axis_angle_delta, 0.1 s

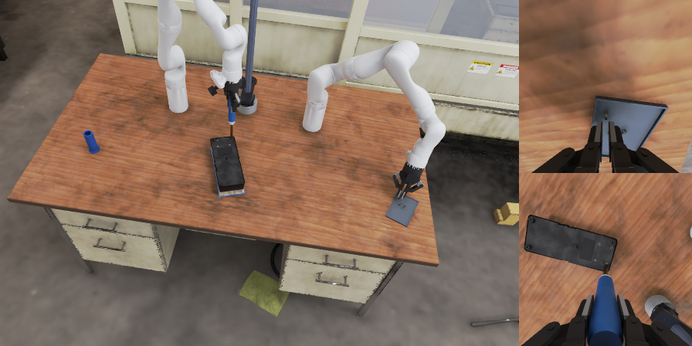R 281 -25 1027, 0 -1 -100, -82 -58 0, 30. L 426 725 803, 34 -9 -94, 26 97 0, 7. Camera 1488 197 2151, -62 -4 -79, -14 99 5

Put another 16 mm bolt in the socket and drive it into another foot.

right position: 0.0 0.0 -0.4; rotation: -0.63 -0.23 -0.74 0.1; gripper: 0.0
left gripper: 0.9
